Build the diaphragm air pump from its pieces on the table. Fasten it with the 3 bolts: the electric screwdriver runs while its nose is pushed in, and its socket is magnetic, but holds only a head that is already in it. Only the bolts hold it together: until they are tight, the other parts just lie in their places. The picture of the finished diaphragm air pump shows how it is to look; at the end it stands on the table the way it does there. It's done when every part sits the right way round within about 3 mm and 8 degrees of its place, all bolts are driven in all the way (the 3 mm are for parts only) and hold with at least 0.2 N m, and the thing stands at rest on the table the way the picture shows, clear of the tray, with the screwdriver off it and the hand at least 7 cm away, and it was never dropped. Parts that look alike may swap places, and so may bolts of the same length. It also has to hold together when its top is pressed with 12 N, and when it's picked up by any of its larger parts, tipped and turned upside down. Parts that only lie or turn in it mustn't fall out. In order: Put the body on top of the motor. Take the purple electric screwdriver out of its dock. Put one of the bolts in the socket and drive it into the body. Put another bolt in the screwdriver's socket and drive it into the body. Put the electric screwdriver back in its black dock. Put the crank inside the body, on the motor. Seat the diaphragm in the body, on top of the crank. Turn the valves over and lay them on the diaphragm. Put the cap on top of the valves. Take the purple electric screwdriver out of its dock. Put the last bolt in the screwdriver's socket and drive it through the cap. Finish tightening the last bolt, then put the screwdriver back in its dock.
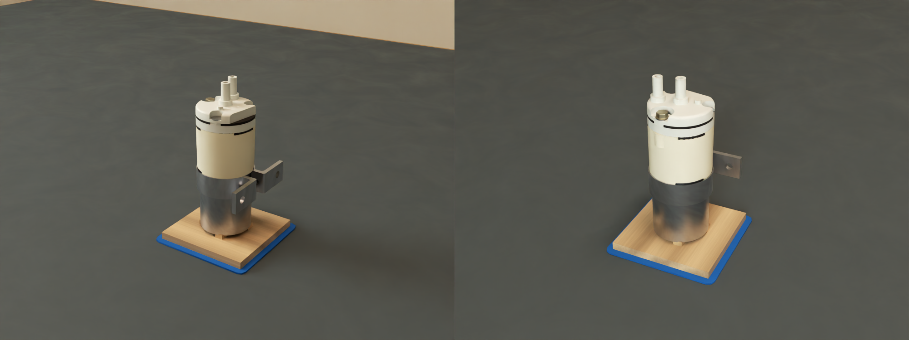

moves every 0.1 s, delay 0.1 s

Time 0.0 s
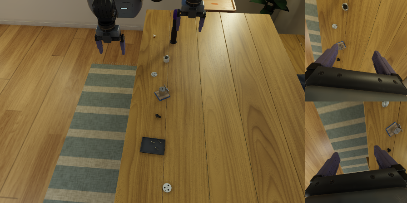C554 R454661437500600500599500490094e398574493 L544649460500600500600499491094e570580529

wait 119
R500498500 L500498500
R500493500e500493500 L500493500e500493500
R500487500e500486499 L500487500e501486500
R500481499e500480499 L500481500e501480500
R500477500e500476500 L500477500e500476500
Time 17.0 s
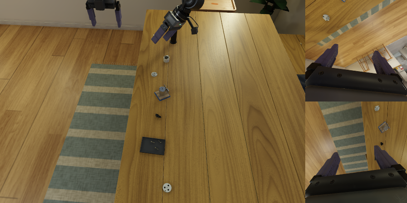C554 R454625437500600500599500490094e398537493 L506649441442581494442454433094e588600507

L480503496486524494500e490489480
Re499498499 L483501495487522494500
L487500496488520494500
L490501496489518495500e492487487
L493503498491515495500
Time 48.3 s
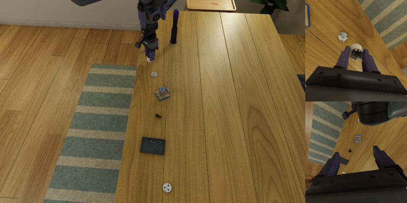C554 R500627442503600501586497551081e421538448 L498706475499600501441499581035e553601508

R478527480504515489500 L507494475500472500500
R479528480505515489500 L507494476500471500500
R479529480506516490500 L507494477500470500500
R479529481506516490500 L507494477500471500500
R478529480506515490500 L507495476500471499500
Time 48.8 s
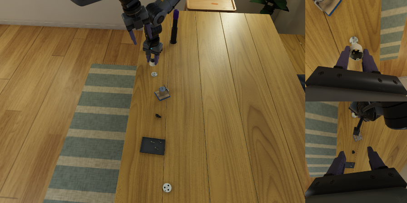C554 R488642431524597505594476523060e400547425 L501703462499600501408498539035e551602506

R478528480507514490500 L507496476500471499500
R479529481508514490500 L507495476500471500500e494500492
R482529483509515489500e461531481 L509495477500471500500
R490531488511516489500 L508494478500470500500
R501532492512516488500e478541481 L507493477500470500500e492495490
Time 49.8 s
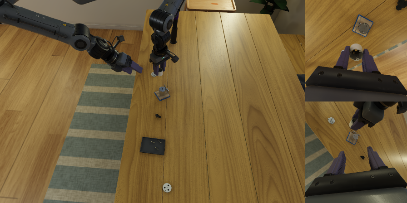C554 R482677420566573514570446453060e370588404 L510697436498600500426499432035e543600496

R515533502519514487500 L508492477499472500500
R514535501519512487500 L507501480500477500500
R511539505520511488500 L503514489501484500500
R512535505520510488500 L502519493500491499500
R513533505521509488500 L503523497
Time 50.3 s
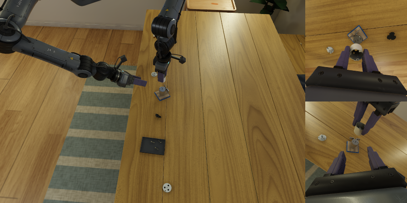C554 R489699421586549517539460417060e370621406 L513699426499600500466500406035e536602489

R510528505518507490500 L501522500499500500500
R507521504513505493500 L500517500
R505511501507503496500 L500509499
R502504501503501498500 L499503500
R501500500 L500500500
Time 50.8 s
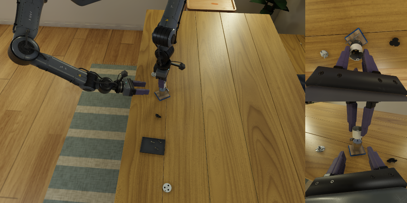C554 R493711423593533518526477406060e373636410 L513707426499600500467499406035e535607489

hold
hold
hold
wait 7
L500502500501500501500
L501505499501499502500
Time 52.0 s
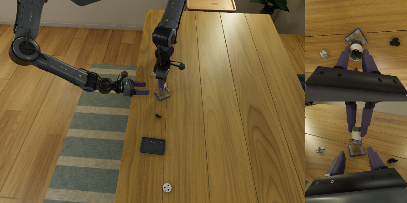C554 R493711423593532518526478406060e373636410 L513708426499600499467499406035e535607489

L501507499501499503500
L501507499501499504500
L501505499501499503500
hold
hold
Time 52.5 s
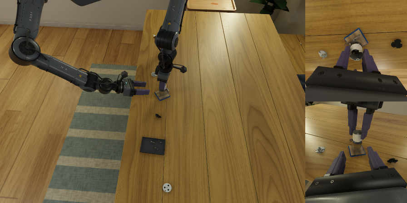C554 R493711423593532518526478406060e373636410 L514711425494600502469499405035e534610488

hold
L500500500
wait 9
R500502500 L500501500
R500504500 L500504500e500506500
R500505500 L500506500
R500504500 L500504500
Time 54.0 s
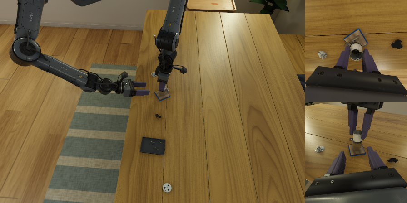C554 R493712423593532518526478406060e373637411 L514712425494600501469499405035e534611488

R500501500 L500501500
hold
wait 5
B500499502
hold
hold
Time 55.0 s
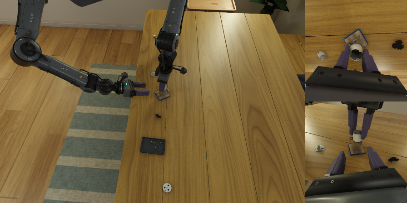C554 R493713423593532518526478406060e374638411 L514712425494600502469499405035e534612489

hold
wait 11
B500499500
hold
hold
hold
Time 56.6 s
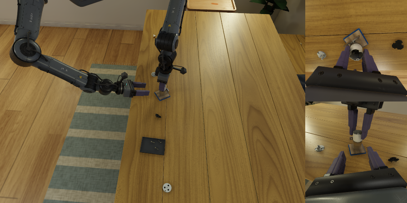C554 R493713423593532518526478406060e373638410 L514712425494600501469499405035e533612489

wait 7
R500501500 L500501500
R500503500 L500503500
R500504500 L500504500
hold
L500501500
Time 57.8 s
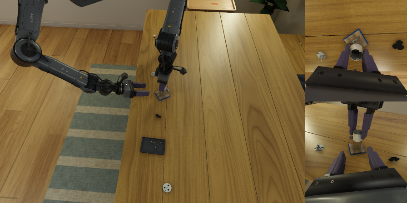C554 R493714423593532518526478406060e374638411 L514713425494600501469499405035e533612488

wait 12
L500501500500500500514
L500501500500500500512
hold
hold
hold
hold
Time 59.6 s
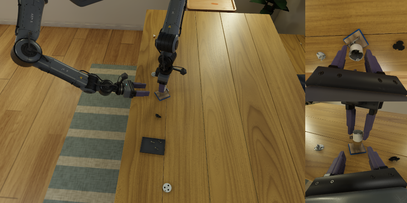C554 R493714423593532518526478406060e374638411 L514714425494600502469499405048e533613488

L500498500
L500492500
L500485500
L500482500
L500483500
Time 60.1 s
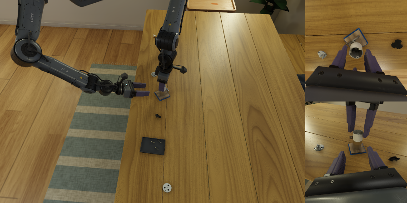C554 R493714423593532518526478406060e374638411 L514710425494600501469499405047e534611489

L500490500
hold
L500500500
hold
Le501512503
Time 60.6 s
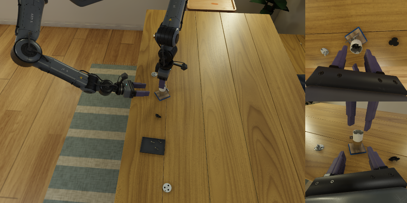C554 R493714423593532518526478406060e374638411 L514706425494600501469499405047e535608489

hold
hold
hold
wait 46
R499499500 L500499500
R497492500 L499494500
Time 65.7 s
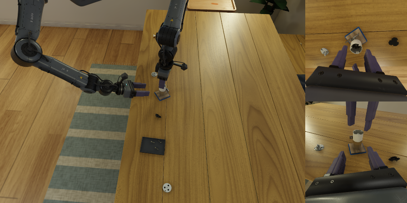C554 R493714423593532518526478406060e374638411 L514706425494600501469499405047e535611490

R494484499 L499489500e502489500
R489475497501500501500 L500484499e502482499
R484469495504501503500 L501479499e501478500
R479467493509504509500 L500477499e501477500
R475468492515507514500 L500477500
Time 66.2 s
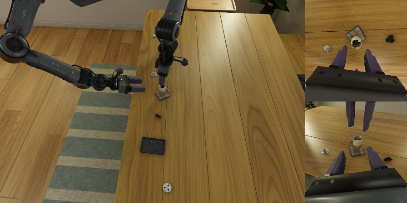C554 R487701421592535518525483405060e366630408 L514697425494600501469499405047e536604490

R472470492518508517500 L500478501e501481501
R472467490519510518500 L501476499
R473468488518511518500 L501478498e499480501
R471472490518512519500 L499481502e498479502
R472470490517514519500 L500478501
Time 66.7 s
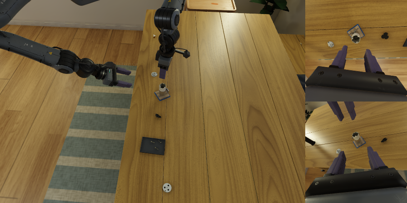C554 R471684416580557517506522403060e350611408 L514685425494600501469499405047e536593491

R473468490516515519500 L501477499e498482502
R471469491516516519500 L500478500
R469469491515517519500 L499478500e497481503
R470468491514518519500 L499478501e496478503
R471467492513518519500 L500477502
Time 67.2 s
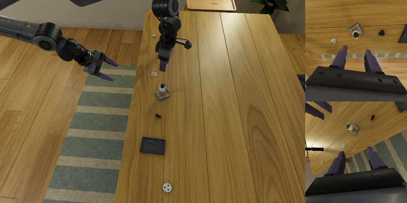C554 R455667411562577515465544417060e340598412 L514673425494600501469499405047e536582492

R470467490511519519500 L501477501
R471469490510519518500 L500479501e496483504
R478474493507516514500 L499483500
R486482496505511510500 L499488500e495488502
R494491498503506506500e505490499 L500494500
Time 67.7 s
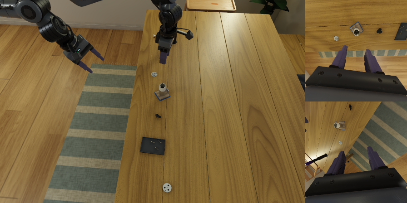C554 R441651407542590513429541443060e338588414 L513662425494600501469499405047e534573494

hold
hold
hold
B500500501
B500499505
B501498513
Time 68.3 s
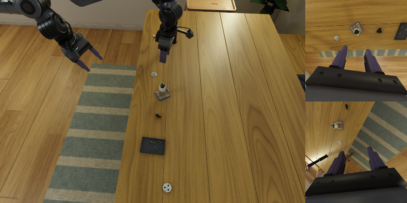C554 R440650406539591513426540446060e340586413 L514661426494600502469499405047e533571495

B502497523
B503497533
B503496541
B504494548
B505493555
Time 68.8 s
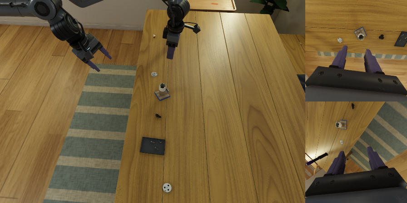C554 R452650407538591517431540439060e351586404 L523661433494600501479499402047e535571504

B505493562
B505492567
B506492571
B507492575
B507491578
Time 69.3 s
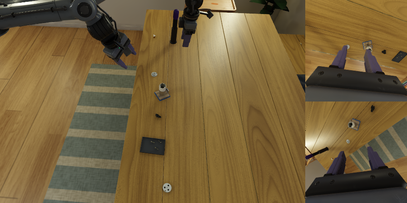C554 R479650412532591526448540424060e382586385 L542661455493600499503499400047e537571527

B506491579
B506491580
B507491579
B507491577
B506491574
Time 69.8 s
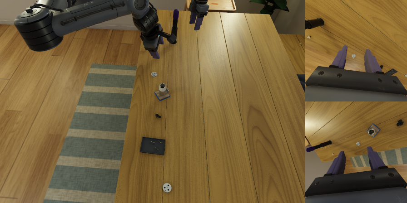C554 R510650428523591534473540412060e426586373 L557661488494600497533499406047e531571555

B506492571
B505493566
B505493560
B504494553
B504495546
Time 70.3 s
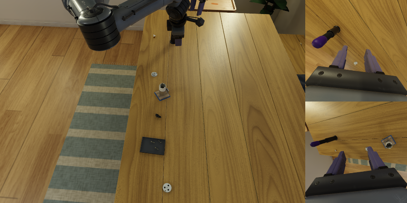C554 R532650449513591539498540408060e466586373 L562661519495600496557499418047e519571577

B503495538
B502496530
B502497521
B501499512
hold
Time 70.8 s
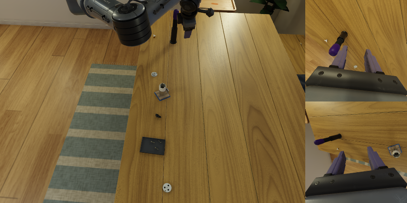C554 R541650462508591541510540409060e486586378 L561661535496600495567499426047e511571586

hold
hold
hold
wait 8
L500499500500500500504
L499493500500501500500
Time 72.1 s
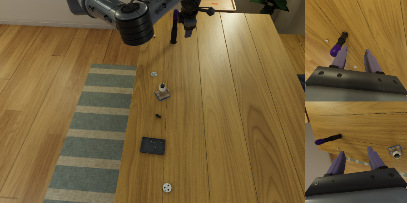C554 R542650462508591541511540409060e487586378 L561661536496600495568499427047e510571587

L498486501500502500500
L493484502500508499500
L486487503500515499500
L480494505500522498500
L476501506501526498500
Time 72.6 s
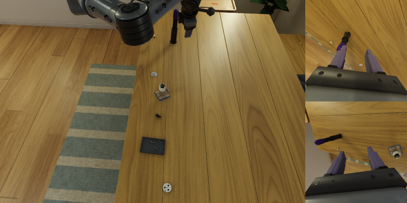C554 R542650462508591541511540409060e487586378 L557654537497600496554498416051e508567589

L475504507501527498500
L475504506501528498500
L476505506501527499500e491490511
L477507504501525499500
L483513502501518499500
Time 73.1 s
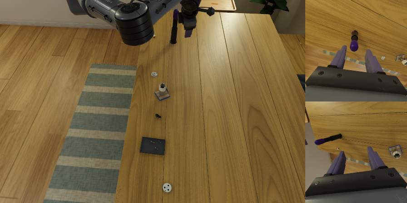C554 R542650462508591541511540409060e487586378 L543657540499600499505499400051e503562597

L490521501500510500500
L496521500
L499518500500501500500
L500510500
L500504500
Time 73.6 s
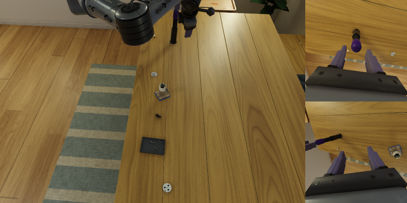C554 R542650462507591541511540409060e487586378 L539666541499600499491499400051e504565599

hold
hold
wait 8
L500504501
L500510501
L500519500
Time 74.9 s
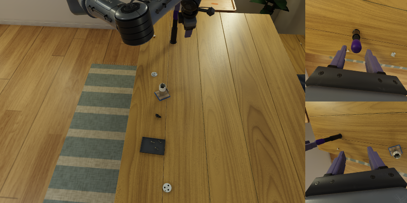C554 R542650462508591541511540409060e487586378 L539667541499600499491499400051e504566599

L500528500
L499533500
L499532500e508516494
L499527500
L499522500
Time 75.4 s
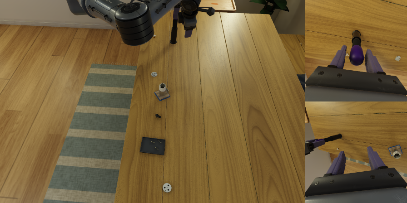C554 R542650462507591541511540409060e487586378 L539682541499600500491499400051e508574597

L499516500
L500511500
L500506501
L500502501
hold
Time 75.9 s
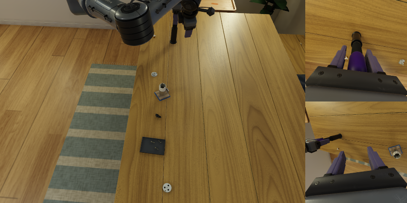C554 R542650462508591541511540409060e487586378 L538690541499600499491499400051e510579596

hold
L500500500
L500500500500500500460
L500500500500500500460
L500500500500500500460
L500500500500500500460
L500500500500500500465
L500500501
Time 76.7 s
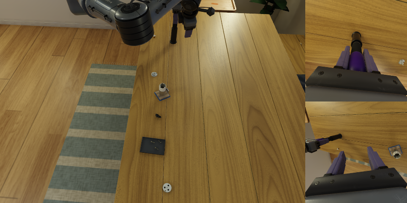C554 R542650462508591541511540409060e487586378 L539690541500600499491499400035e510579596

hold
hold
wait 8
L500498501
L500490501
L500480502
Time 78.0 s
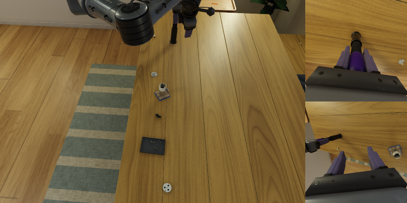C554 R542650462508591541511540409060e487586378 L539690541500600498491498400035e510579597

L501468502
L502462501
L503461500
L502462498e490477499
L500461497
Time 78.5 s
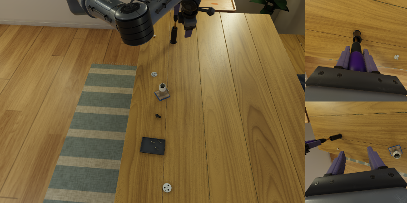C554 R542650462508591541511540409060e487586378 L539674542500600499491499400034e506570599

L499463498
L499472499
L499482500
L499491500
hold
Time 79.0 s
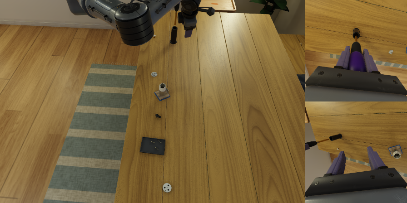C554 R542650462508591541511540409060e487586378 L539657541500600499491499400034e501561600

hold
hold
L501499500
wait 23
B500499498
B499497490
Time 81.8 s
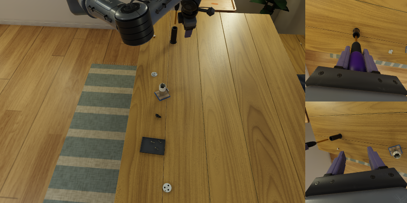C554 R542650462507591541511540409060e487586378 L539657541499600499491499400034e501560600

B497494478
B495491466
B493488455
B492485446
B490483438
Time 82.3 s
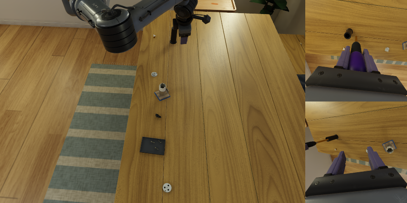C554 R535650447512591540501540408060e472586369 L540657526499600499481499402034e508560588

B489482432
B489481427
B489480425
B489480425
B488481427
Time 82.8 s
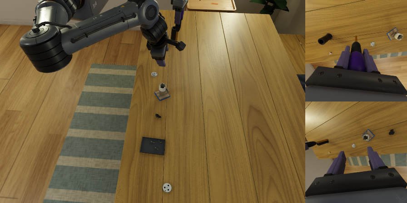C554 R509650410522591535477540411060e427586352 L534656485499600500456499410034e520560554

B489482430
B490483436
B492485444
B493487452
B495490462
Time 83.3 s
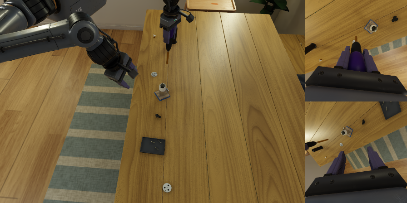C554 R475650383530591529455540420060e382586347 L519657449499600500434499425034e523560518

B496493474
B498496486
hold
hold
hold
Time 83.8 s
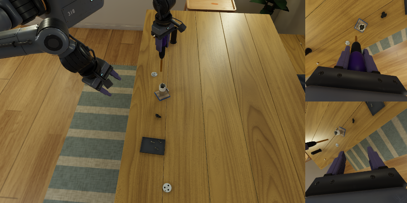C554 R462650376532591526448540424060e366586348 L512657437499600500428499431034e522560506

hold
hold
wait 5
R500500500500500500470
R504505497501505502500
R510512492502511505500
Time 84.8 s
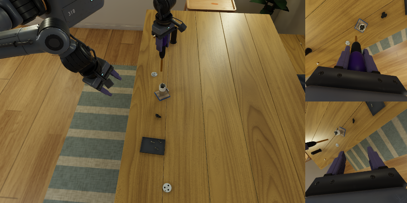C554 R463650376532591526448540425060e366586348 L512657437499600500428499431034e522560507

R517520487502519509500
R524527483503525512500
R526531481503528512500
R525532481502529512500
R523532482501530512500
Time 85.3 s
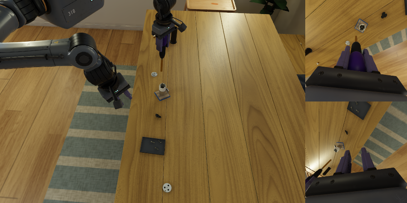C554 R474664367523595519415530457030e382587347 L512657437499600500428499431034e522560507

R523532482500530511500e541506506
R524531481500530510500
R526531481499531510500
R525531481498531509500
R525530481497530508500
